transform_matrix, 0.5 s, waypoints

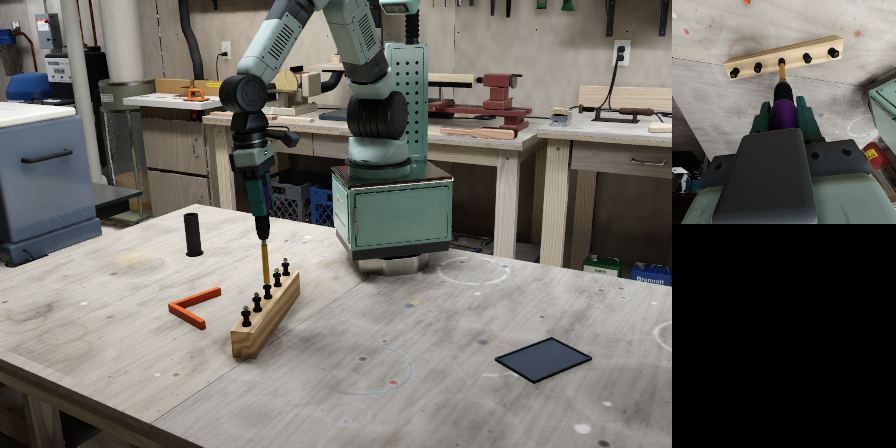R 261 -341 255, 4 10 -99, -91 42 0, 35. Camera 1540 -449 627, -93 19 -31, 21 98 -3
matrix: -0.419 -0.907 0.042 0.261 -0.902 0.421 0.097 -0.341 -0.106 0.002 -0.994 0.255; gripper: 0.035

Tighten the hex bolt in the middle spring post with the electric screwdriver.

matrix: -0.419 -0.907 0.049 0.262 -0.902 0.422 0.095 -0.341 -0.106 -0.004 -0.994 0.251; gripper: 0.000
